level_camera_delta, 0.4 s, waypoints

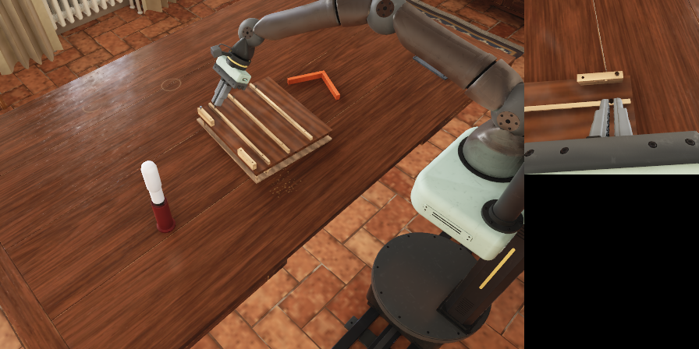R -135 886 1014, -47 82 -32, -60 -3 80, 6. Base. Camera 963, 0 77 63, 100 0 0

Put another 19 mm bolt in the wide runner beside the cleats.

R500505500500500500494 B500500500
